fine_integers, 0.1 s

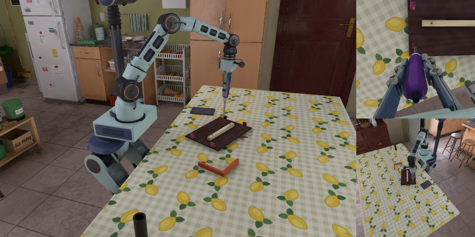R 435 373 184, -3 -6 -100, -16 -98 7, 28. Base. Camera 677 -1083 726, -31 85 -43, 94 33 -3
43458,37330,18445,30652,-2501,-380,2839,0,0,0

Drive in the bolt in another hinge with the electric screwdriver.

43385,37294,18499,30650,-2494,-386,147,5,10,0
